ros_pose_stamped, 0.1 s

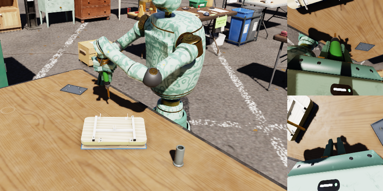R 441 -124 102, 40 47 -79, 49 -84 -25, 14. L 473 63 220, -19 -23 -95, 68 -73 4, 33. Base. Camera 963 1350 849, -43 -77 -47, -89 46 6
right_pose: {position: {x: 0.4414, y: -0.1236, z: 0.1020}, orientation: {x: -0.922, y: -0.211, z: -0.259, w: 0.194}}
right_gripper: {position: 0.0137}
left_pose: {position: {x: 0.4728, y: 0.0628, z: 0.2203}, orientation: {x: 0.922, y: 0.357, z: -0.132, w: 0.075}}
left_gripper: {position: 0.0333}
base: {forward: 0.0000, left: 0.0000, turn_left: 0.000}

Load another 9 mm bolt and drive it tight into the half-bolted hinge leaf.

right_pose: {position: {x: 0.4729, y: -0.1586, z: 0.0935}, orientation: {x: -0.973, y: -0.015, z: -0.153, w: 0.172}}
left_pose: {position: {x: 0.4722, y: 0.1155, z: 0.2185}, orientation: {x: 0.921, y: 0.367, z: -0.113, w: 0.059}}
left_gripper: {position: 0.0234}
base: {forward: -0.0001, left: -0.0002, turn_left: 0.000}
